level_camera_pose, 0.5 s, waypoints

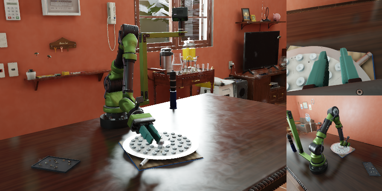R 27 390 1034, 48 45 -76, -82 -8 -57, 24. Camera 1228, -1 21 98, 100 3 0
R507598508548545424418492443024

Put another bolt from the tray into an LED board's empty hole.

R480594501532574441445465425024
